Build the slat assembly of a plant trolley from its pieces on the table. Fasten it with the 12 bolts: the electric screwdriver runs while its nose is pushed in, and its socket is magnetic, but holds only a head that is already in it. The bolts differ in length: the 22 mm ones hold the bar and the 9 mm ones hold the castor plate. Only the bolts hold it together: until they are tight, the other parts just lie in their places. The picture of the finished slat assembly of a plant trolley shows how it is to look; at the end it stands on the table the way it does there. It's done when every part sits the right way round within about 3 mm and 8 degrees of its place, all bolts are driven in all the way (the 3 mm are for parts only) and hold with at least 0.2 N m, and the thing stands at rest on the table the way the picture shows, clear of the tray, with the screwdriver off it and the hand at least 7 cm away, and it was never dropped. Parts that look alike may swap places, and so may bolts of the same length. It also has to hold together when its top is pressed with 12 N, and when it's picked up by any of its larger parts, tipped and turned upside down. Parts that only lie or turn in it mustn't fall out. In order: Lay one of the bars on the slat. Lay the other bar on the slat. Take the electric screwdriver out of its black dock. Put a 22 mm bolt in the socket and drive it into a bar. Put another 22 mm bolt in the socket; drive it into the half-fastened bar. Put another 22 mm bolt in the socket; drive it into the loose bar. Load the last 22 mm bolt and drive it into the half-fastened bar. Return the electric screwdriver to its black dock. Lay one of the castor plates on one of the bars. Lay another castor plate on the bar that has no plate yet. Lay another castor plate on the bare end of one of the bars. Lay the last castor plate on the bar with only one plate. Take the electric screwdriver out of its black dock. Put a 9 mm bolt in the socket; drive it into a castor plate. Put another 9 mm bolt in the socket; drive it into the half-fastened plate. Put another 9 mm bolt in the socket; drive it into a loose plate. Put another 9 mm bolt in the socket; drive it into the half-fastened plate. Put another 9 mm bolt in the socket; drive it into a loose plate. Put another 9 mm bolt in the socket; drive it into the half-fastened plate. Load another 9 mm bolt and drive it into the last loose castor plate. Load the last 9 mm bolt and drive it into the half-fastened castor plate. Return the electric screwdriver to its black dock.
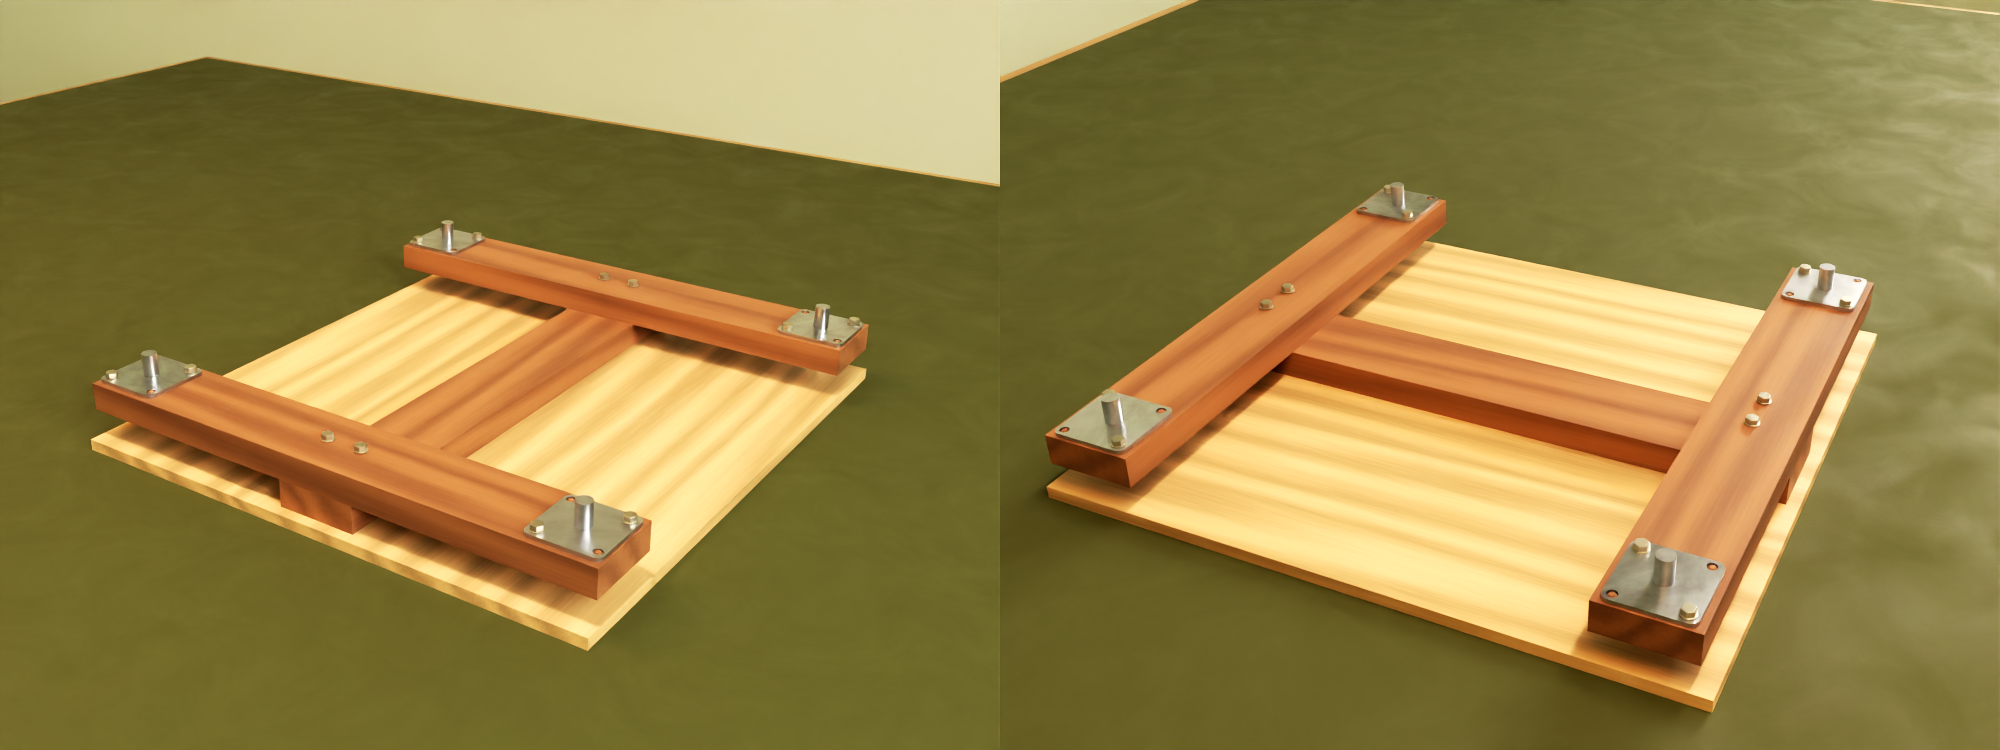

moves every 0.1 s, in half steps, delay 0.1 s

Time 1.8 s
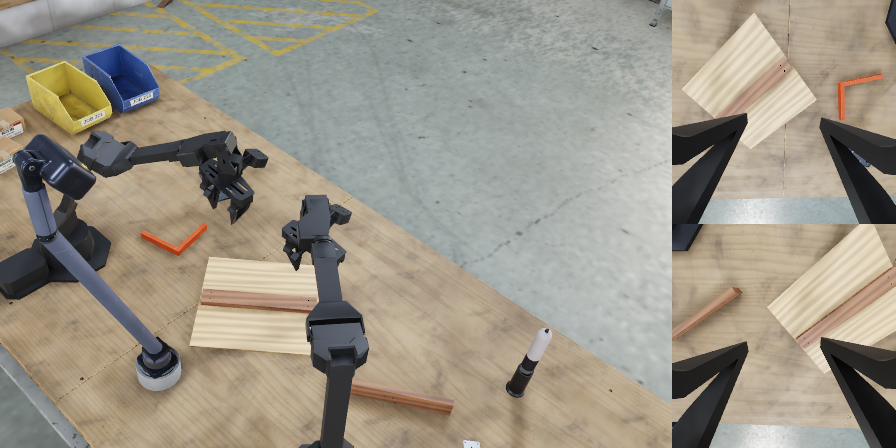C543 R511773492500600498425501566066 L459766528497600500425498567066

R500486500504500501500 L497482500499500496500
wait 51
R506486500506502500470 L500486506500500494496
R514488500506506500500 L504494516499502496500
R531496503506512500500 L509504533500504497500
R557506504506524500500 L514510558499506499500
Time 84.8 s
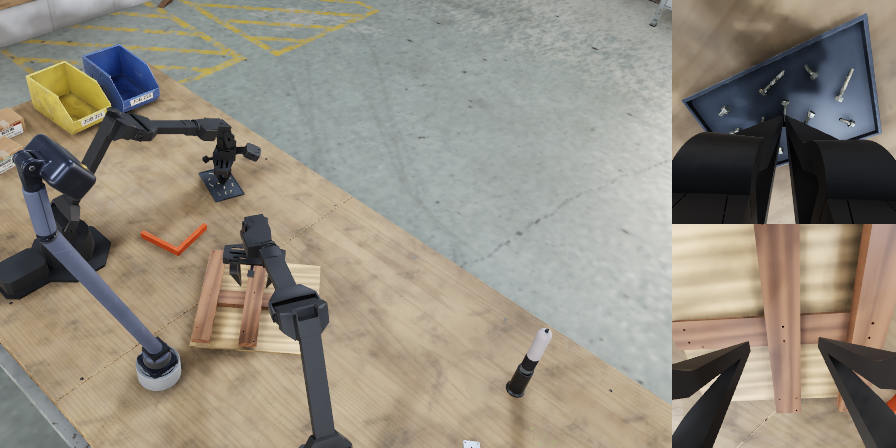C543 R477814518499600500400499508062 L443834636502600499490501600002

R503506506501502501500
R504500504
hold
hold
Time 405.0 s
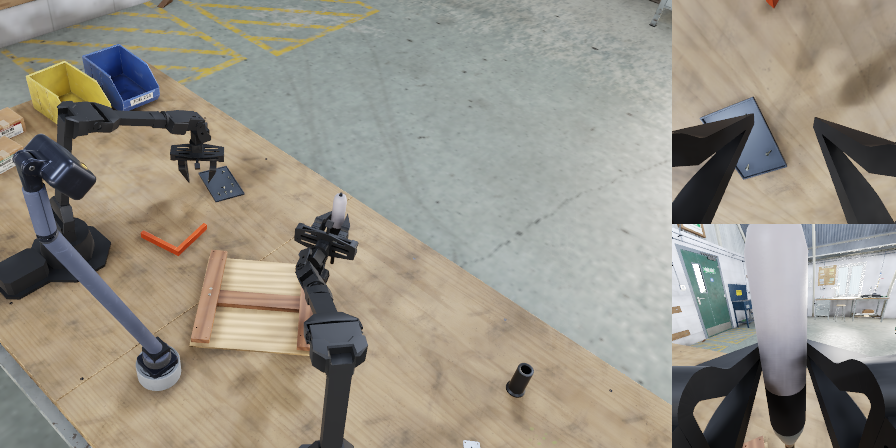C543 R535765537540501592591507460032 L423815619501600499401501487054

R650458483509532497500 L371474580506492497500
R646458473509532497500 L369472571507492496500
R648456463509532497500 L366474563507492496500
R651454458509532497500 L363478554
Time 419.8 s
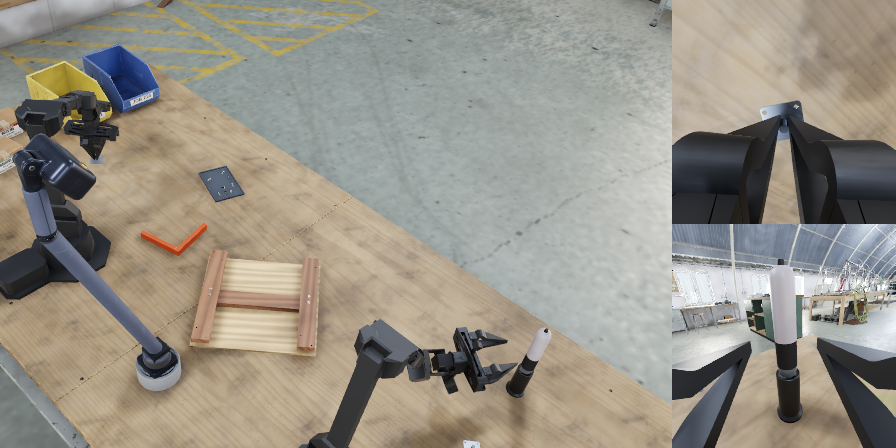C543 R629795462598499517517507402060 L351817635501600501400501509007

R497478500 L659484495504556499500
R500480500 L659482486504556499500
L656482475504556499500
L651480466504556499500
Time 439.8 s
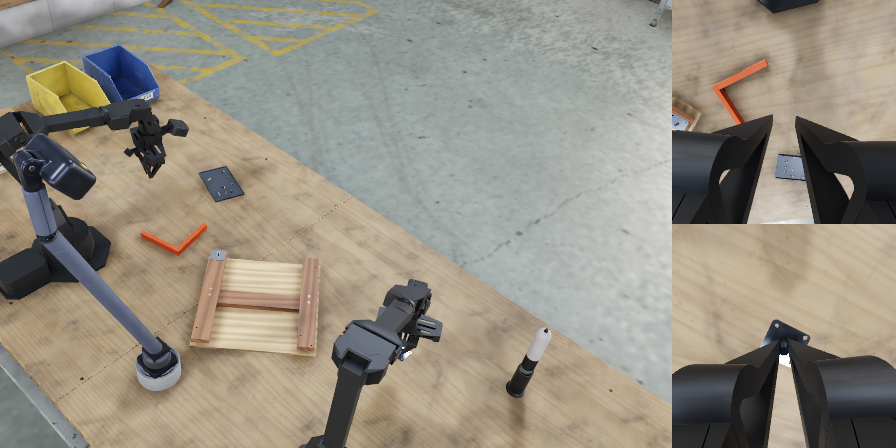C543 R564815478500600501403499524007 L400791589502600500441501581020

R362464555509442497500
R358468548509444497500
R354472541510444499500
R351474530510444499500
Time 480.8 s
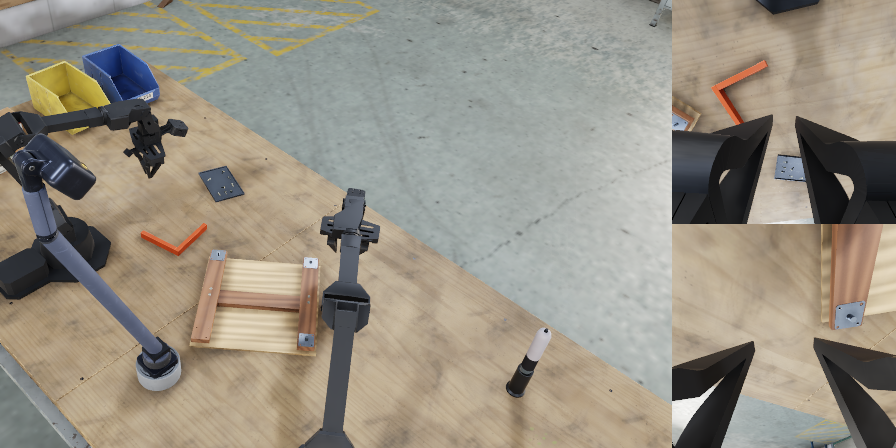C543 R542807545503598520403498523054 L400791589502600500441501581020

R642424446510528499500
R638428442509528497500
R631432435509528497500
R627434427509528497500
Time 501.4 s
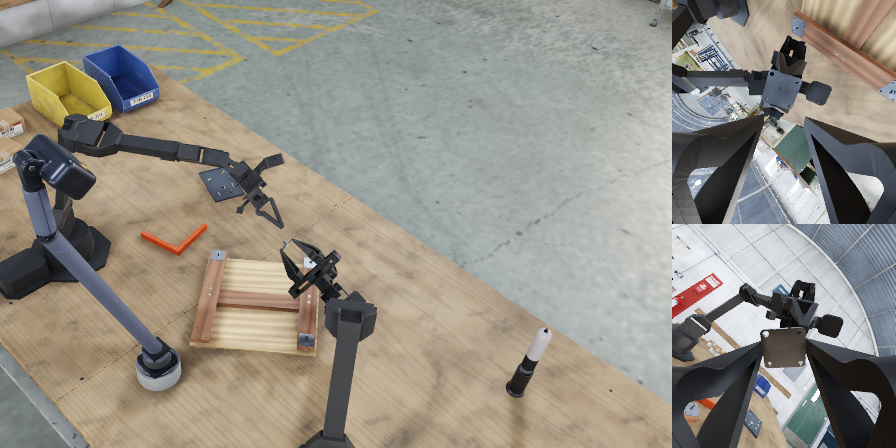C543 R497775519428446544569435532037 L494768526573552456494568573032

L489476474
L492484472499498493500
L495496472499498496500
L500500475500498497500
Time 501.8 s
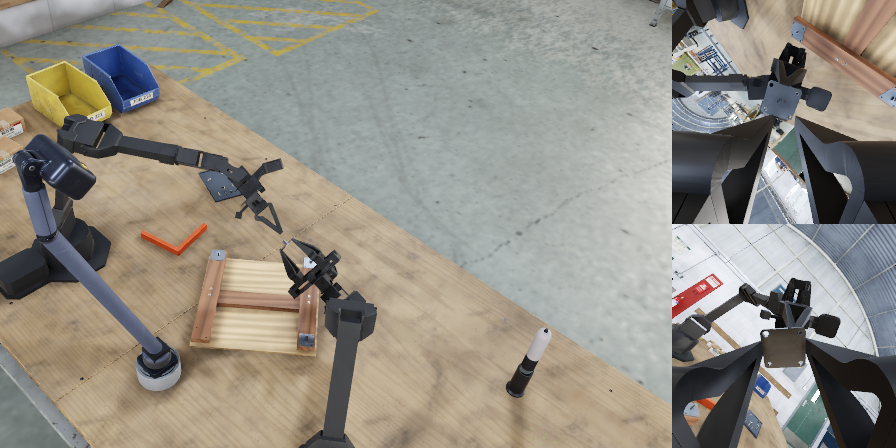C543 R497775519428446544569435532037 L493771523573553457494568573019

L509494478
L515490480499498496500
L517486483
L517478486
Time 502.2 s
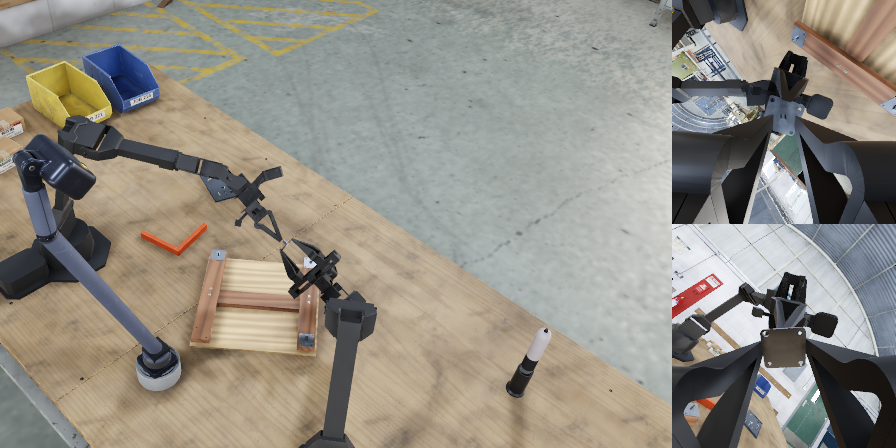C543 R497775519428446544569435532037 L494774520573554457492568573019

L516478488
L514478489
hold
L510472493
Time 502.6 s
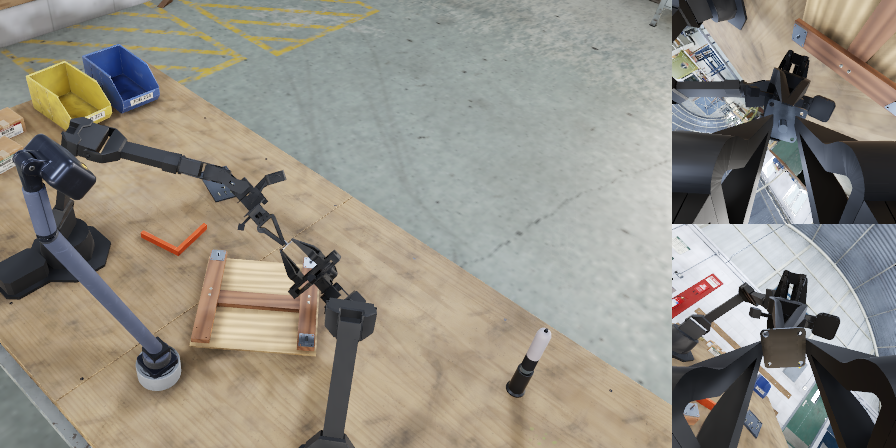C543 R497775519428446544569435532037 L496775519573554458492568573019

hold
hold
hold
L503472494499500493480
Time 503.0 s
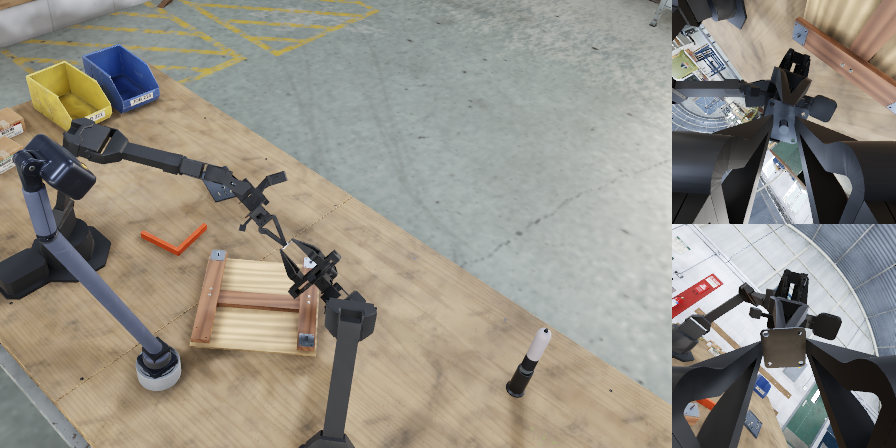C543 R497775519428446544569435532037 L496775519573553458492568573019

hold
hold
hold
hold
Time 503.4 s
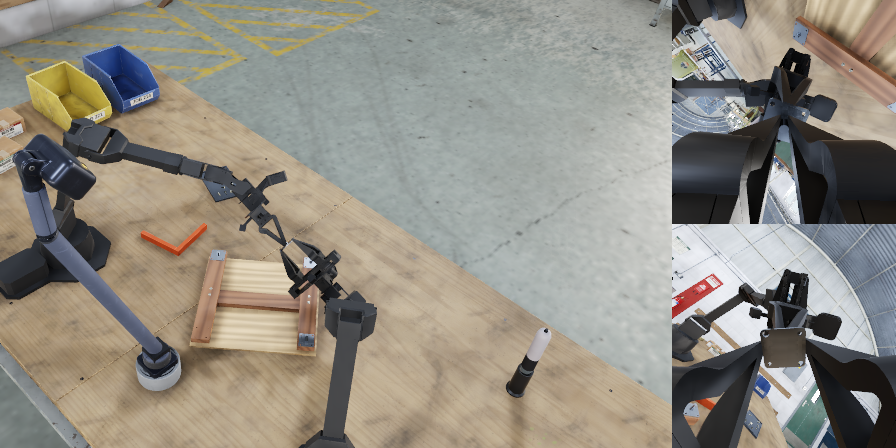C543 R497775519428446544569435532037 L497775519573553458492568573006

hold
L501472496
L501470499
L500468500
hold
L499468501500500492500
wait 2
L499468501499500493500
hold
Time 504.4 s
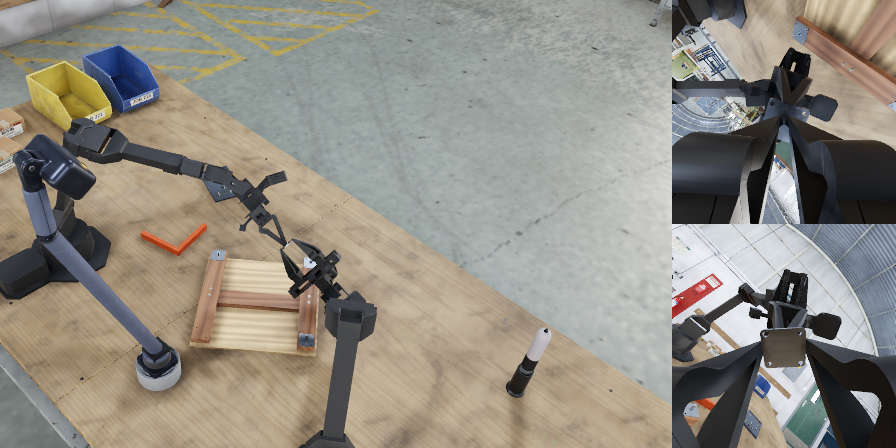C543 R497775519428446544569435532037 L497775519573553457493568573007

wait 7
R501476499506500500517
hold
hold
hold
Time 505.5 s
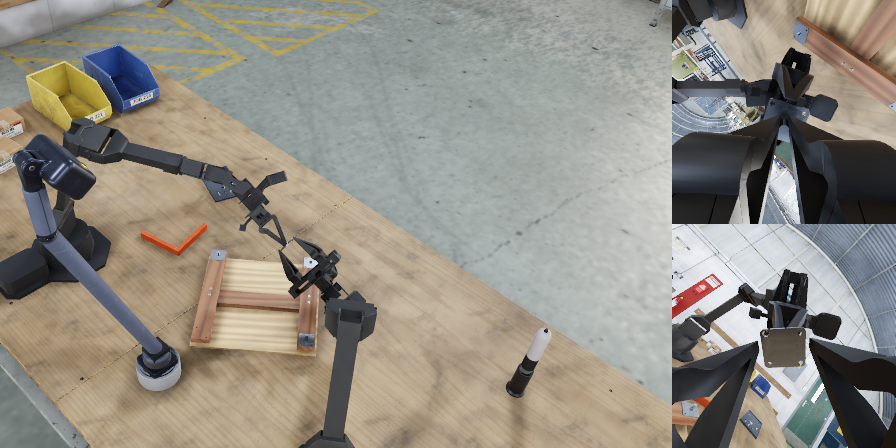C543 R497775519428446544569435532054 L497775518573553457493568573007

L499468501
R503480497
R504484496506502500500
R507490496 L497464503
R511494495 L496458507500500492500
R519498490 L493452510
R526506489 L486448514
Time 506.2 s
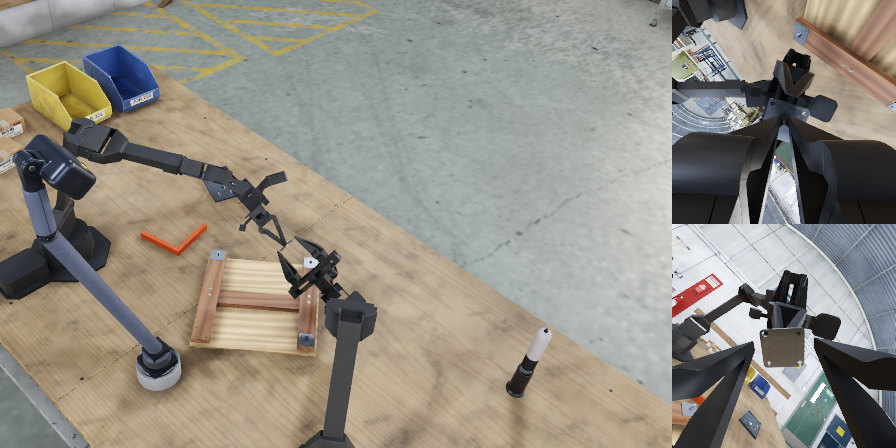C543 R498776519428446544569435532054 L496775518573553457493568573007

R529508486 L478442518
R530510485 L470440523
R526506486 L464440526
R520502489 L461440526
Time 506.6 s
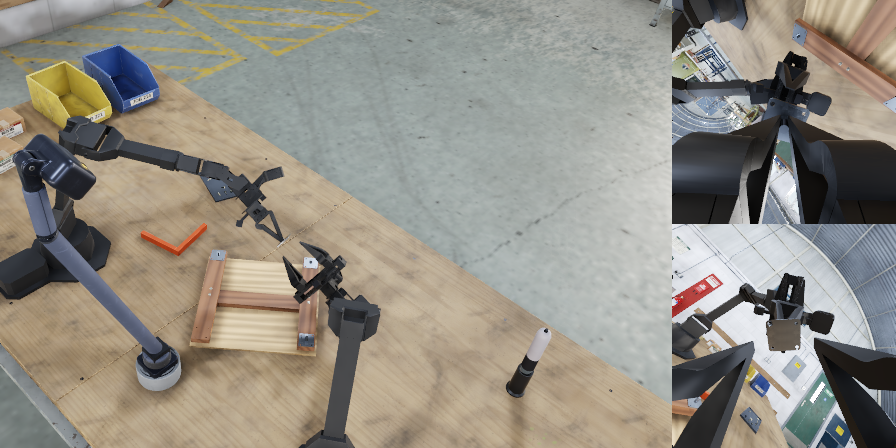C543 R501778517428446544569435532054 L494773520573553457493568573007

L464442523
L470446518
L479452512
hold
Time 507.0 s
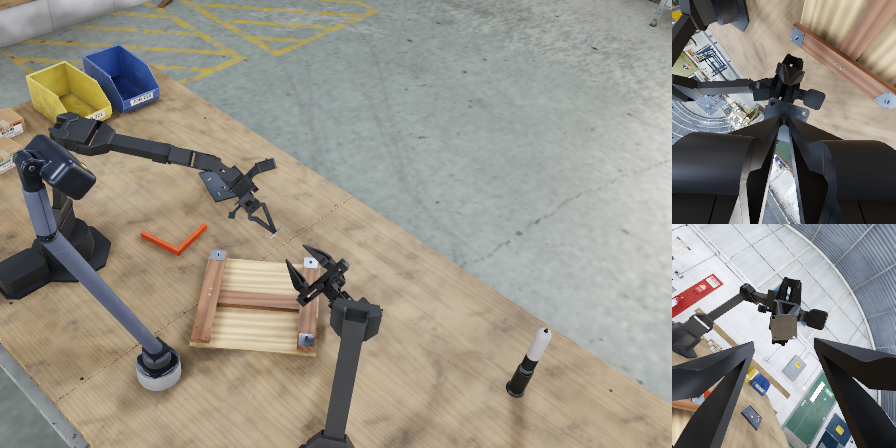C543 R502779516428446544569435532054 L489770523573553457494568573007

hold
hold
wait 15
R506490497503502500506
R500484492506498494500
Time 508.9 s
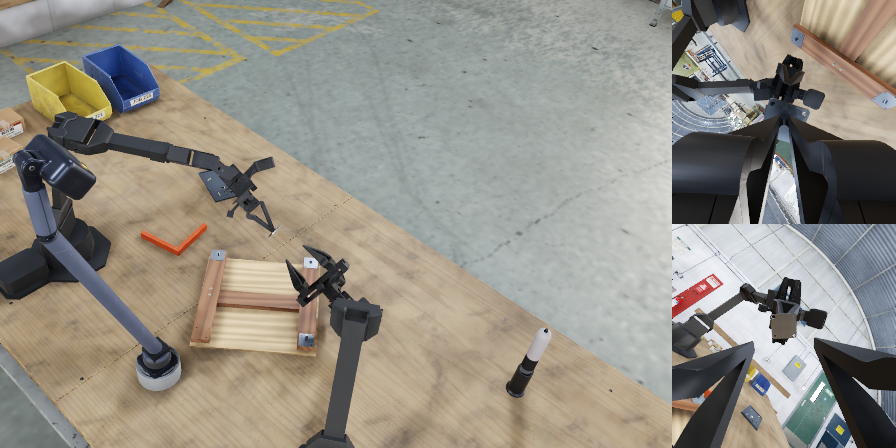C543 R502779516428446544569435532054 L489769523573553457493568573007

R495476483509494489500
R484478463510482476500
R473484440512470461500
R470504415512458444500
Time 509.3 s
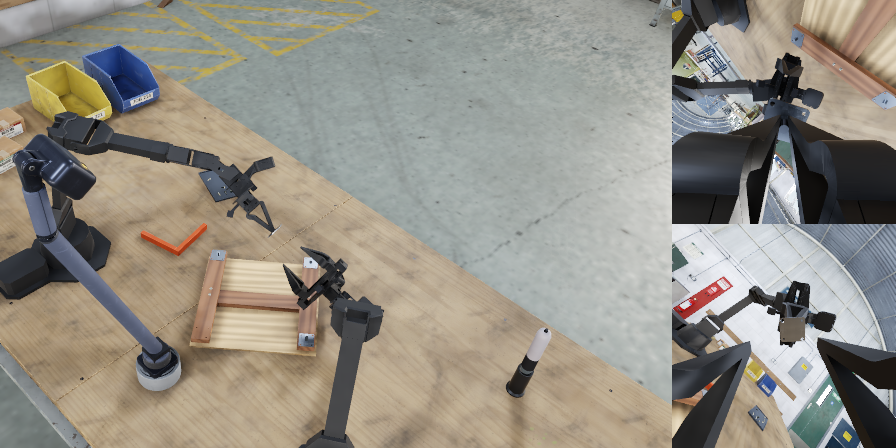C543 R500780513422451539562430536060 L489769523573553457493568573007

R475530393510448429500
R492550380509444420500
R514566376509442414500
R538572378507446412500
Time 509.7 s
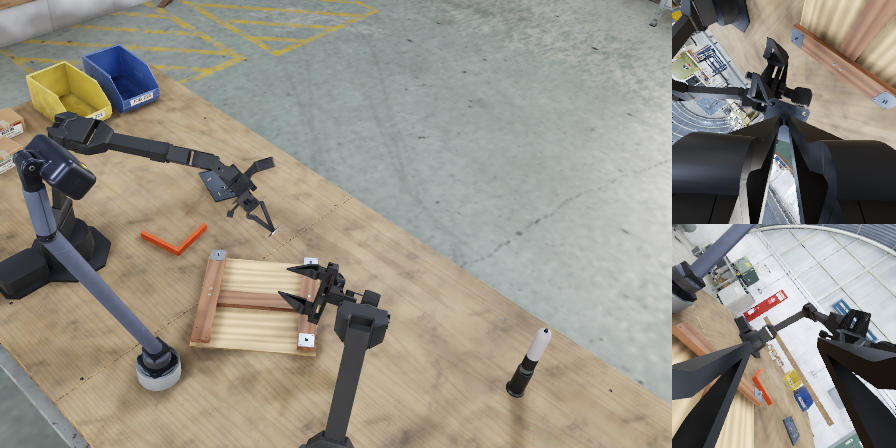C543 R496787497402484513520414547060 L489769524573553457493568573007

R562576385506448414500
R581572394507452415500
R595568403507456418500
R608558413506460419500
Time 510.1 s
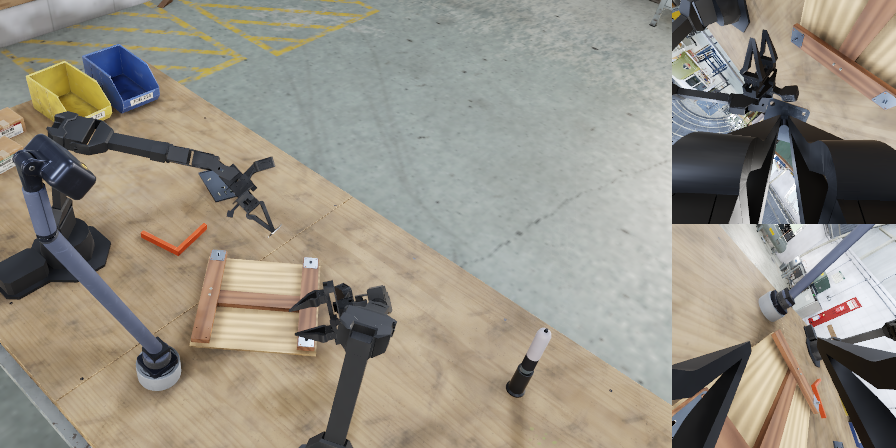C543 R505802478406529483467417545060 L489769524573553457493568573007

R618546417506462422500
R627534425503464425500
R633524430501466426500
R640514435500468428500
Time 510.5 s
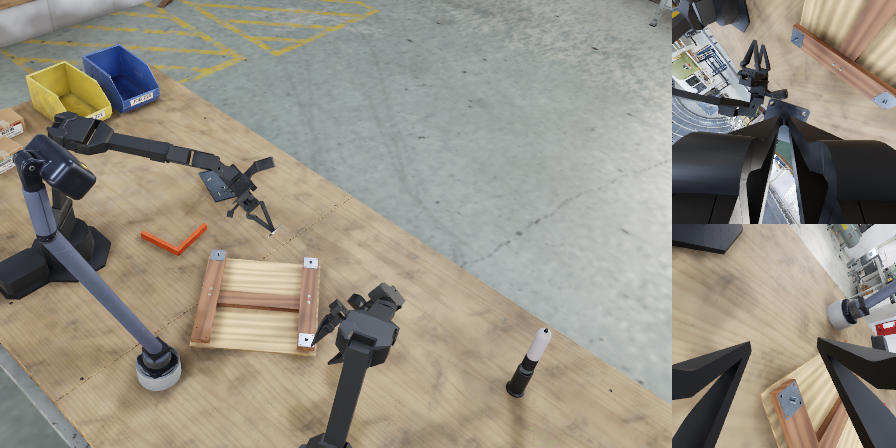C543 R523811465431563465428440534060 L489769524573553457493568573007

R645504441499468429500
R650494442497470431500
R652486442496470432500
R655482442493470435500
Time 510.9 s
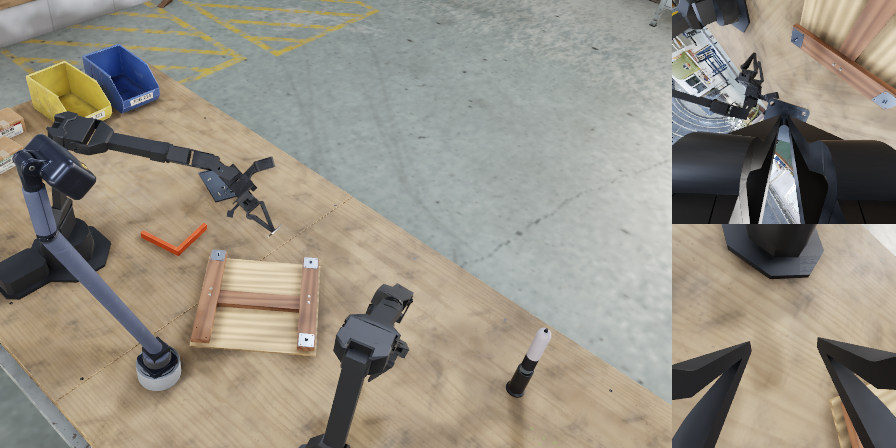C543 R548814453470583452405477519060 L489769524573553457493568573007

R655482442488470436500
R652486442481468437500
R651490443476464440500
R650486445471460444500
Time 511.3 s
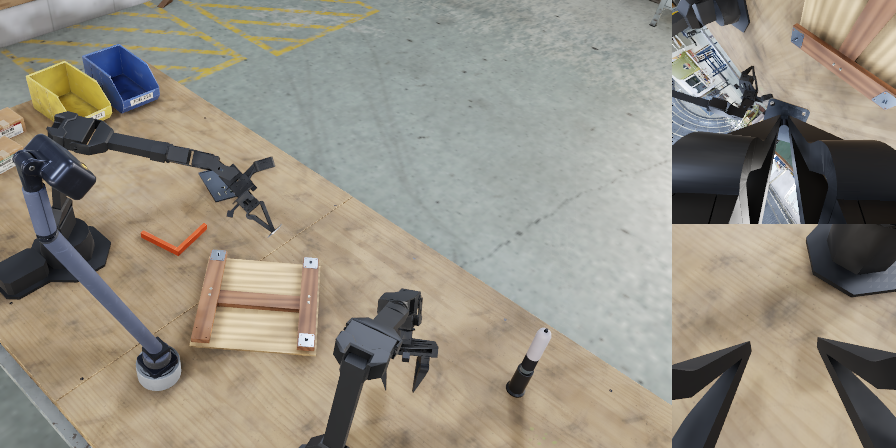C543 R569813445503582443400507505060 L489769524573553457493568573007

R651480449469456444500
R652466456467452446500
R653452466464446446500
R652442482460438447500
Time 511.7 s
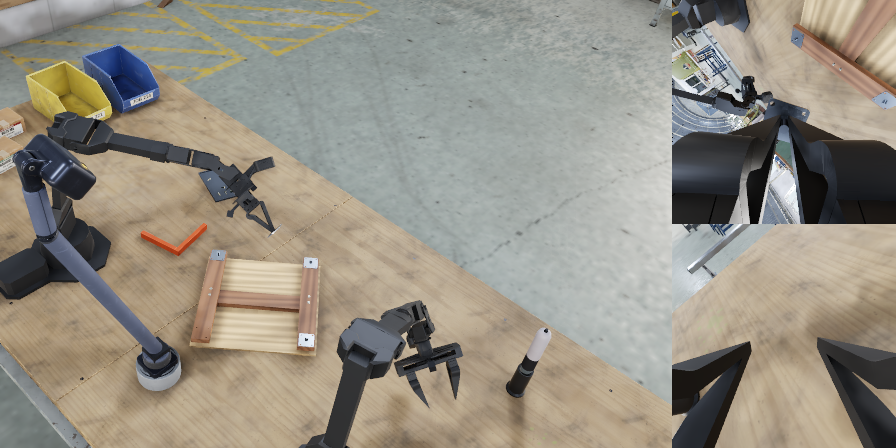C543 R595810437545562436411537473060 L489769524573553457493568573007

R651438496456430448500
R641432517453424451500
R628426538449418455500
R608430563444412459500
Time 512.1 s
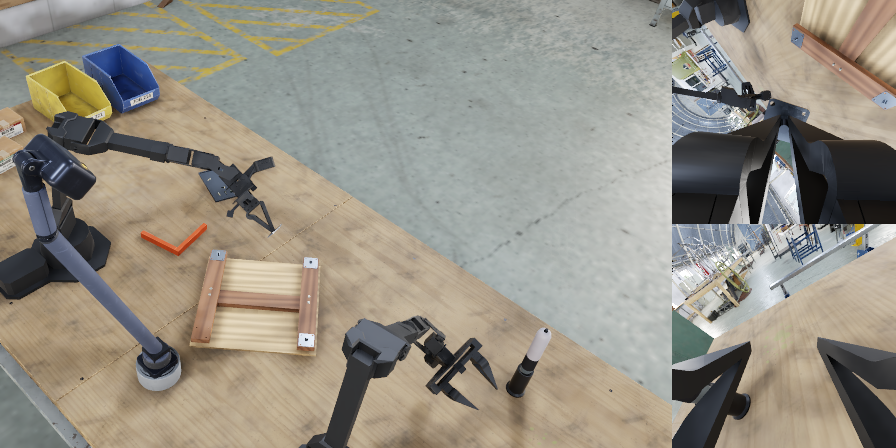C543 R617800438581530450442546433060 L489769524573553457493568573007

R585442585440408464500
R563462600440408469500
R545480607441414476500
R532492597451428484500
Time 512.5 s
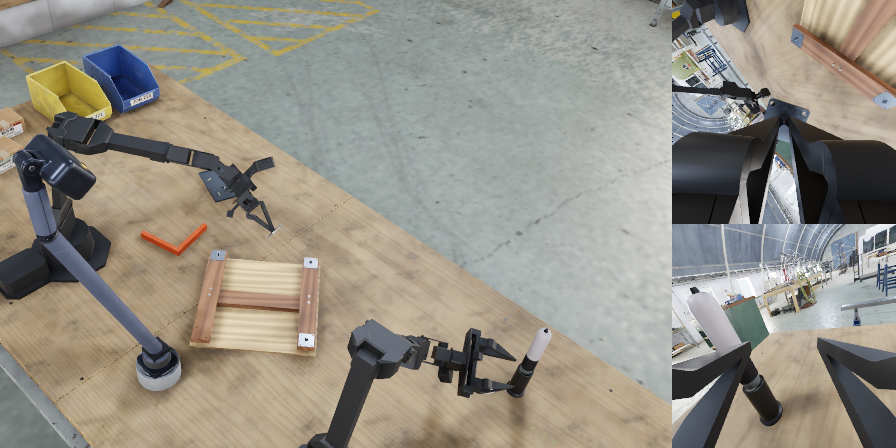C543 R629794452599504491490525404060 L489769524573553457493568573007

R527494580462446487500
R522494554475464491500
R519492531486480491500
R517486517494490494500
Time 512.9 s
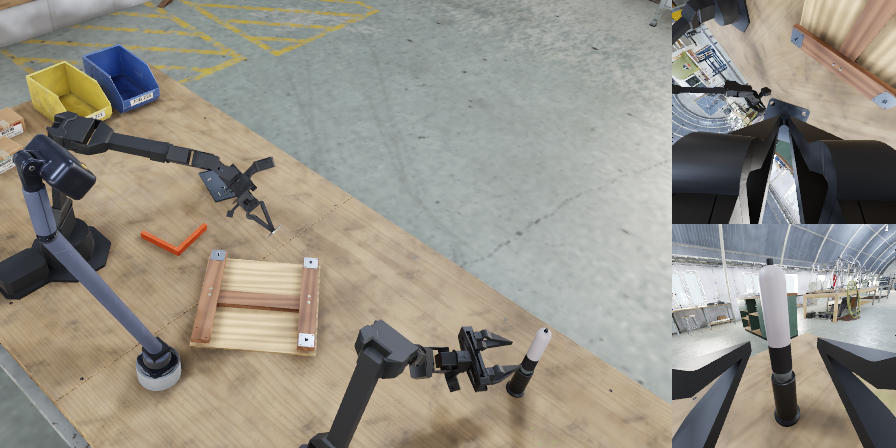C543 R632795462599501515515507401060 L489769524573553457493568573007

hold
hold
hold
hold
hold
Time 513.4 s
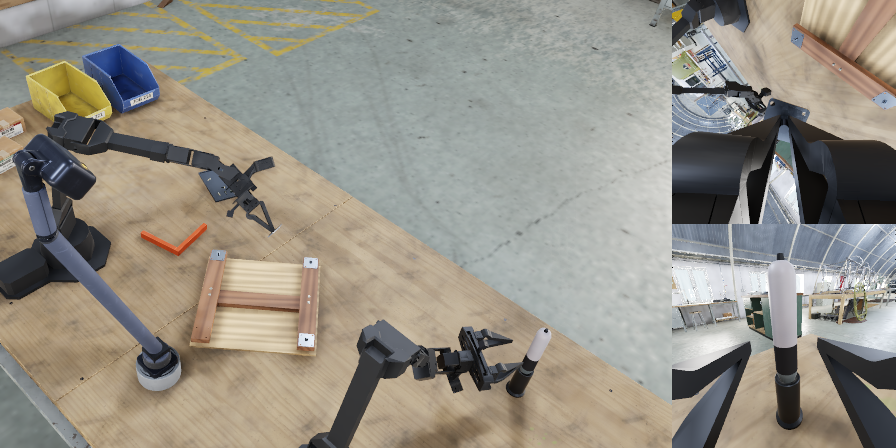C543 R633795463599501517517506402060 L489769524573553457493568573007

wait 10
R510482502
R514484503
R525484506
R537482509504500496500
R551478509
R561476508
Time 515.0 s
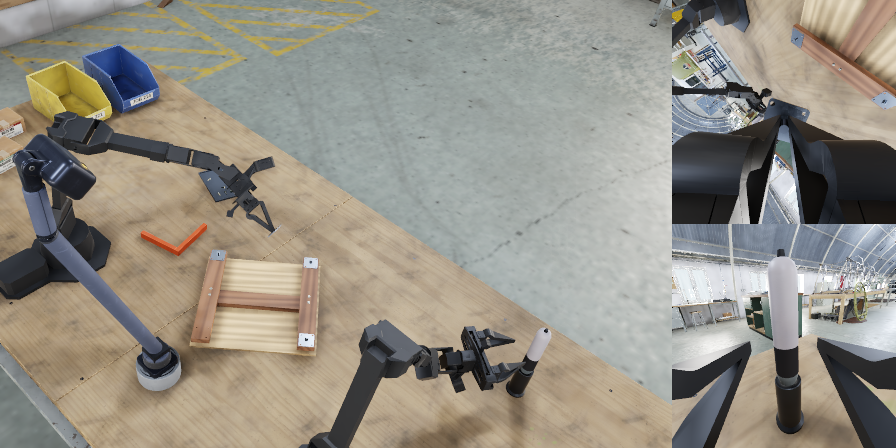C543 R635796463599501517517506402060 L489769524573553457493568573007

R566476508503500494500
R566478508
R559480510
R549480511
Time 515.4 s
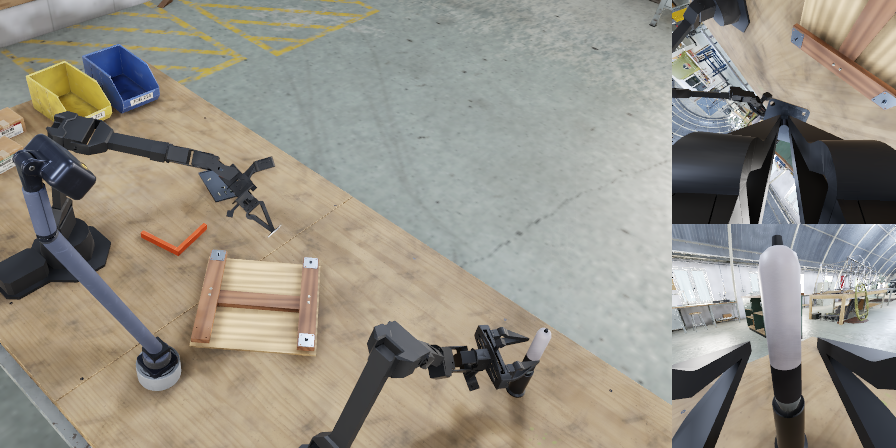C543 R645795465599500517517507402060 L489769524573553457493568573007

R537478509
R528478506
R521478505
hold
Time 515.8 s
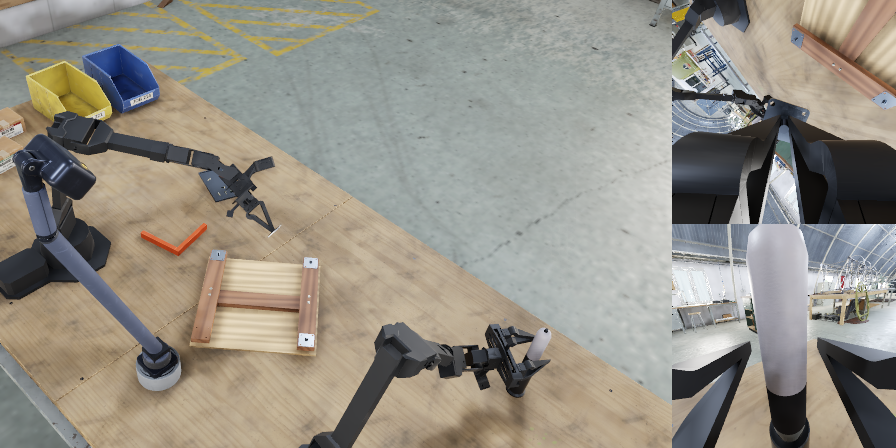C543 R650795466598500517517507402060 L489769524573553457493568573007

hold
hold
R507476502502502493460
R507476502502502493460
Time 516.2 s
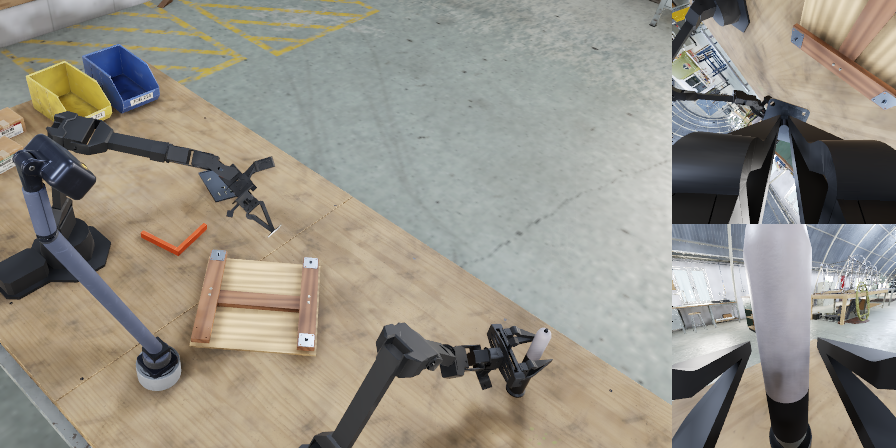C543 R651795466598501517517507402060 L489769524573553457493568573007

R506476500502502493460
R506476500503500494460
R504478501503500494460
hold
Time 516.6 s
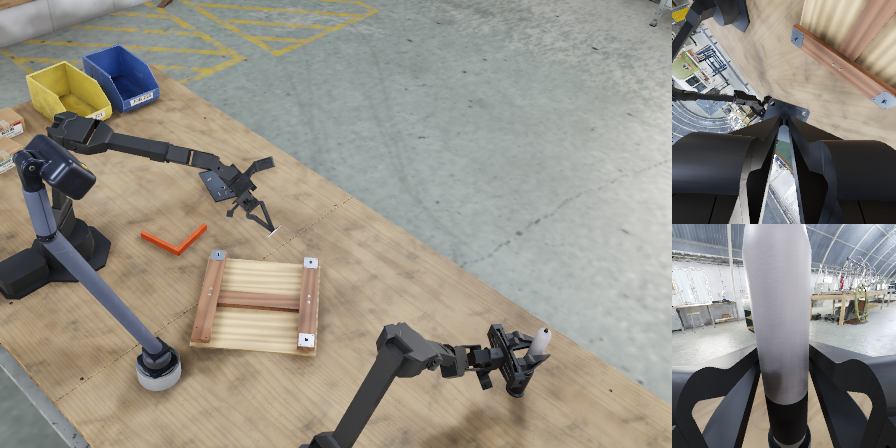C543 R651795466599500517517506402032 L489769524573553457493568573007

R504478501
hold
hold
hold
R504476501
R500472503
R500470503
R499470504
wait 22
R499470504
hold
hold
hold
L496470496500500494500
L496482484499504499500
L494498465500508506500
L488516442501512513500
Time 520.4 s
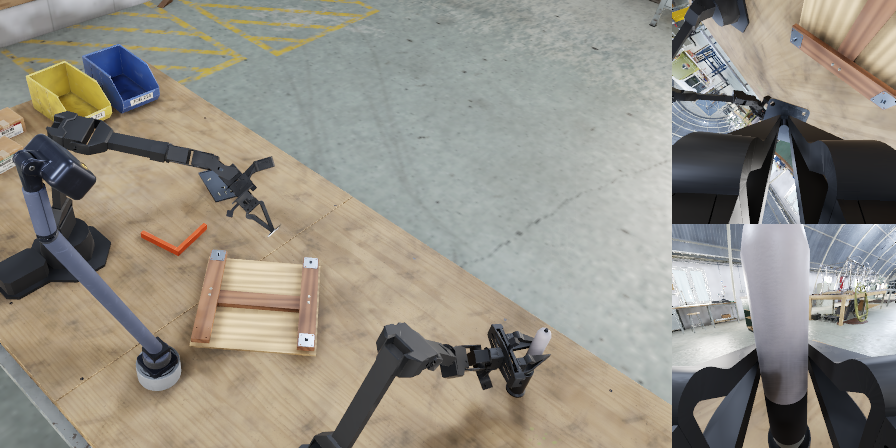C543 R651795466599500517517507402032 L488770523573554457493568573007

L479534418504518521500
L466542402507522527500
L454552394511522534500
L447558396515522538500
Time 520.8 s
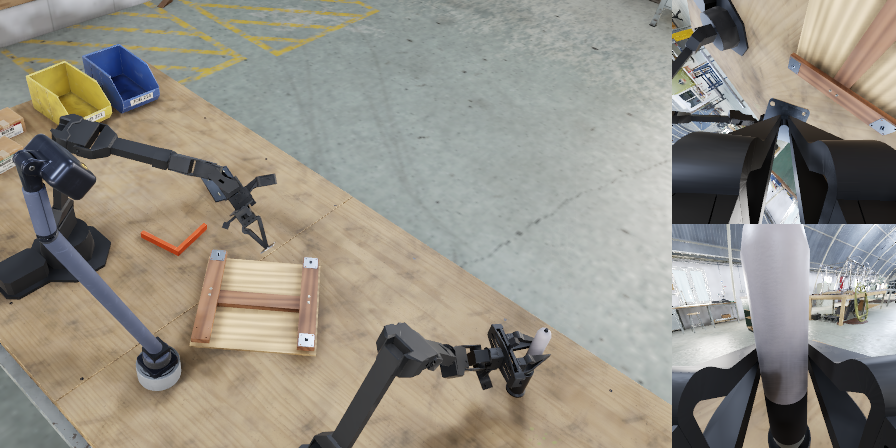C543 R651795466599500517517507402032 L484779512559565453489565575007

L438564404519520540500
L431568414525518540500
L422568425530516540500
L415570429536514540500
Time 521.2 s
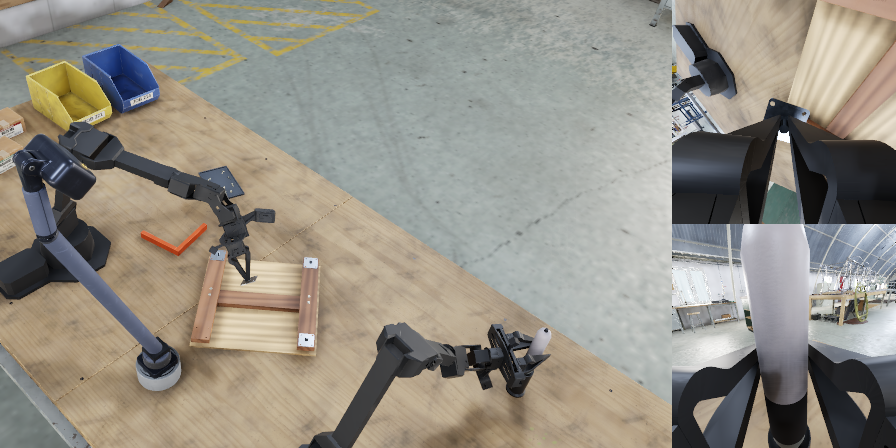C543 R651795466599500517517507402032 L475791499538581455482554582007

L411570439543510539500
L413570450549506536500
L423566463549504531500
L435560476543502522500
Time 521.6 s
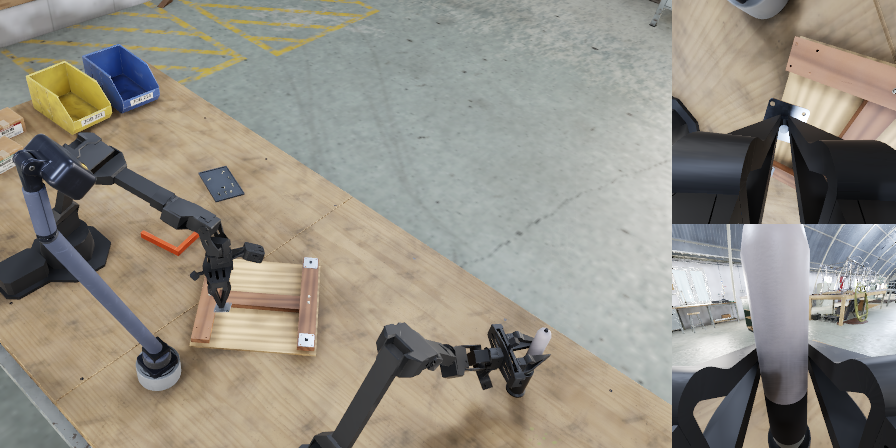C543 R651795466599500517517507402032 L458808488511597477475525594007

L452552485535500513500
L469544491523500506500
L483536494513500502500
L490530496
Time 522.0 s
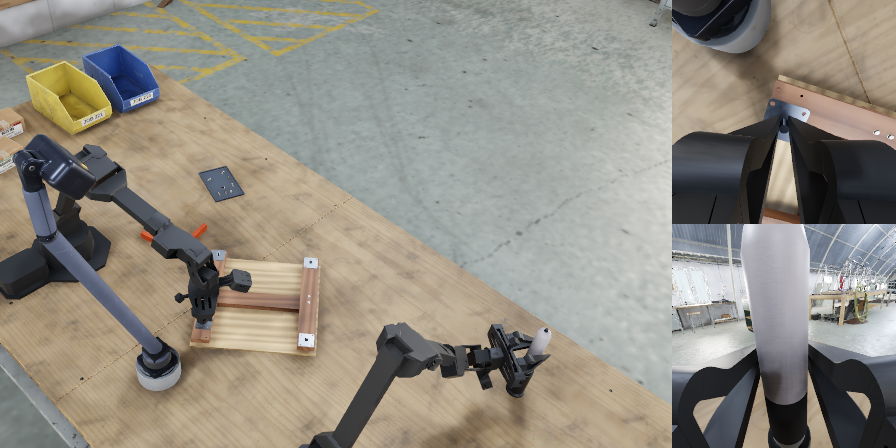C543 R651795466599500517517507402032 L450817486501600495474505597007

L497518497
L500508497
L501500496
hold
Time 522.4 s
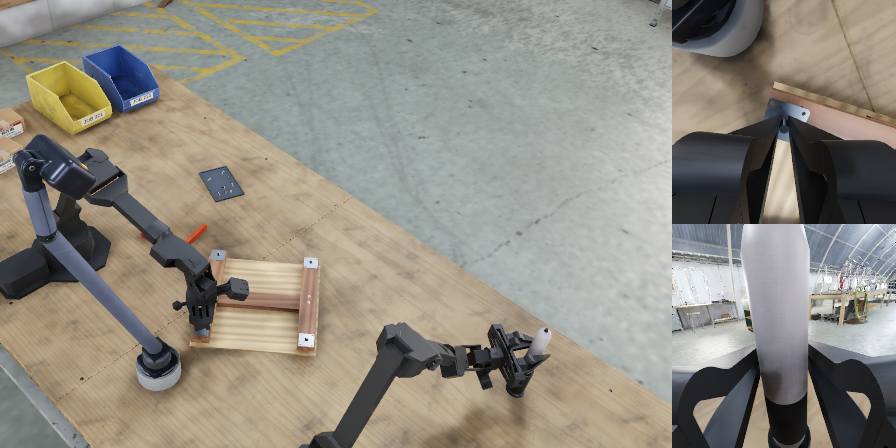C543 R651795466599500517517507402032 L449822486500600498474502597007

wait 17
L501492496
L503492497
L504494499499498499500
L504498501
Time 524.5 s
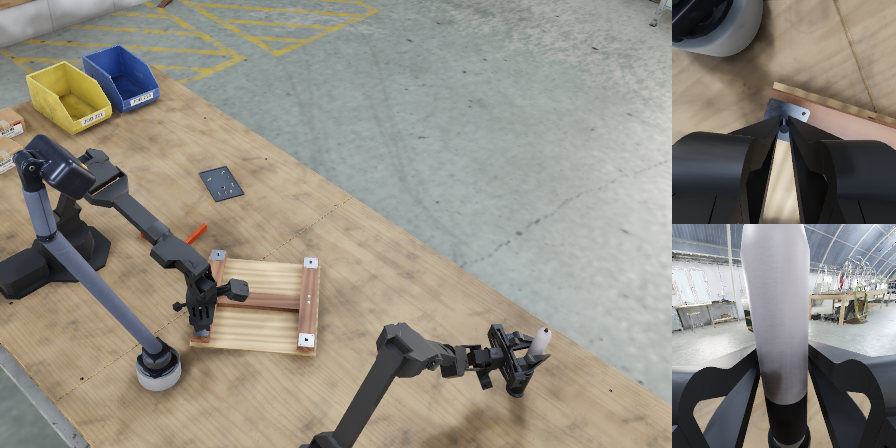C543 R651795466599500517517507402032 L449823486500600498474502597007

L504500501496496499500
L504500501
L504500504
L504500504
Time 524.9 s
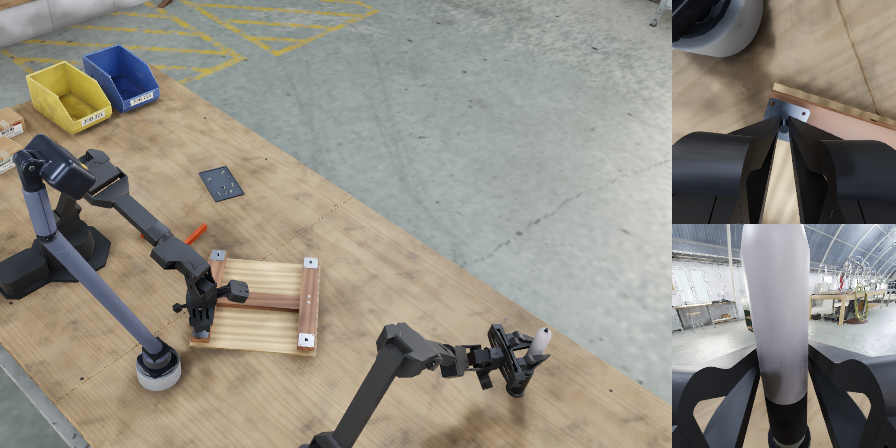C543 R651795466599500517517507402032 L449824486500600497474503596007

L504500504499498499500
L506498503
L506498503
hold
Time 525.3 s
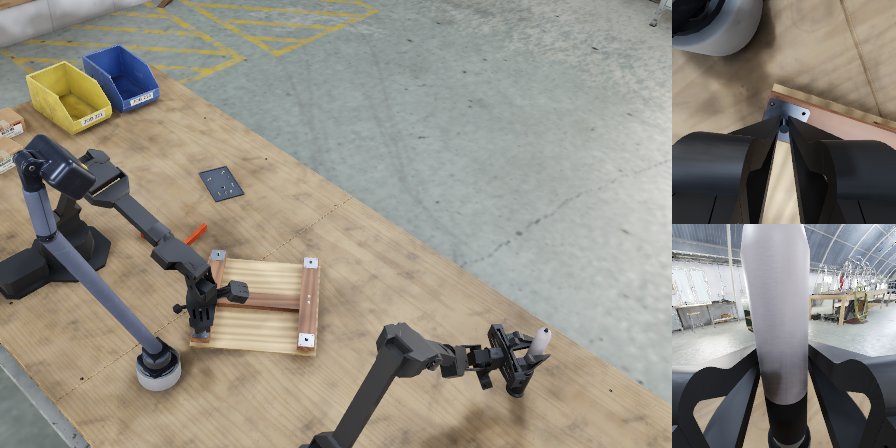C543 R651795466599500517517507402032 L449825486500600497473503596007

L504496501
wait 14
L504496501500498500515
L504496501500498500513
hold
hold
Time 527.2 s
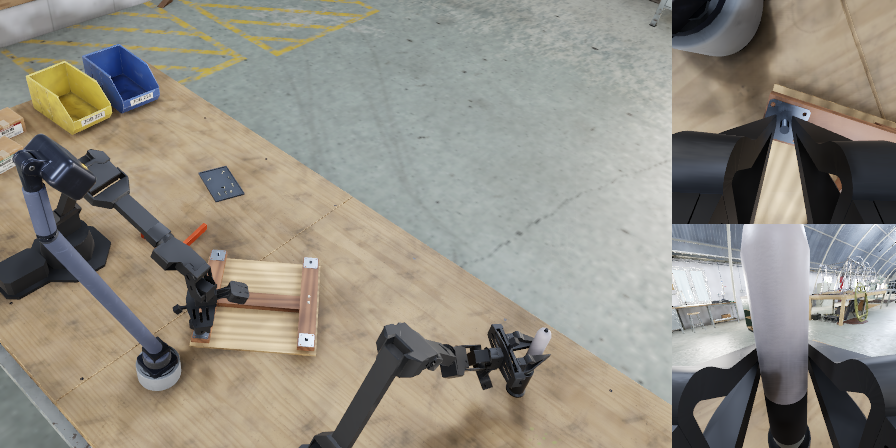C543 R651795466599500517517507402032 L449826486500600496473503596018

L507494504500498497500
L508480503499498496500
R499470504504498493500 L514462500496498493500
L516450499495498491500
L514440497495500491535
L516426493
L513414490
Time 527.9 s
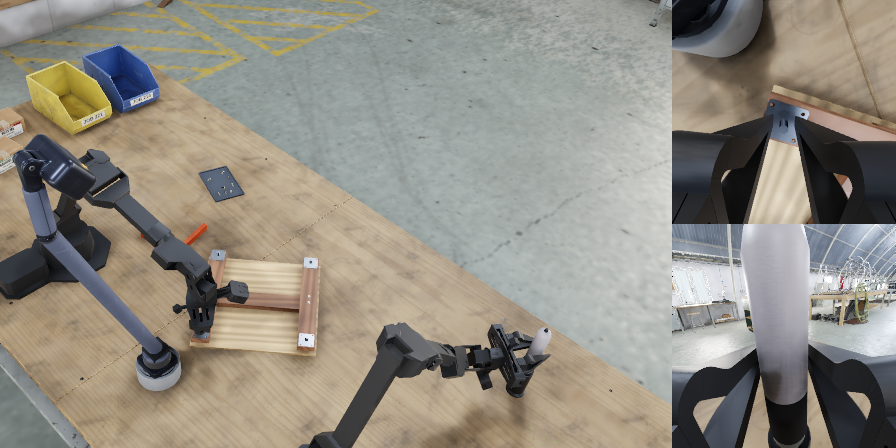C543 R651795466599500517517507402032 L448824486499600497473503596026

L511406492496500490500
L510402493
L509410492
L506422492
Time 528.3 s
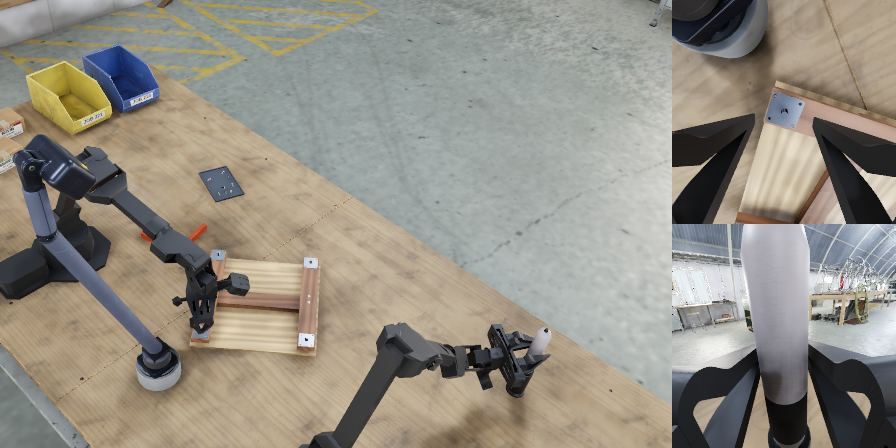C543 R651795466599500517517507402032 L449817486500600497473503596054

L504438490
hold
hold
hold
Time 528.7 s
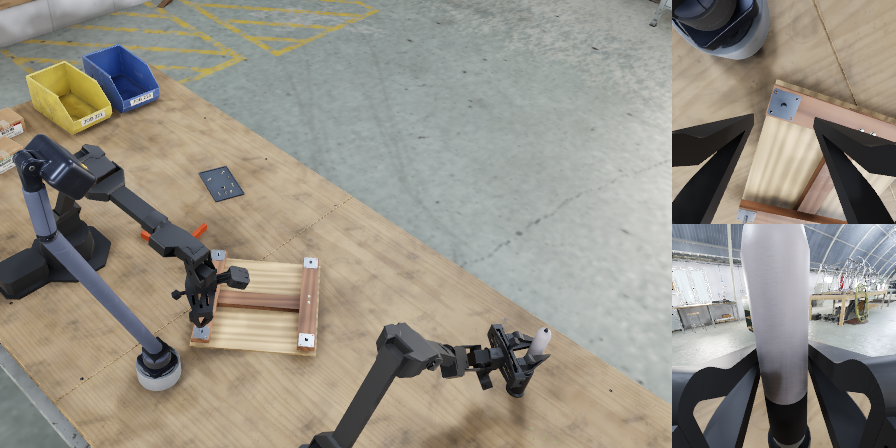C543 R651795466599500517517507402032 L449812486500600497473502596054

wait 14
L509456495
L511452500495498491500
L518446510495494491466
L528440526495490491500
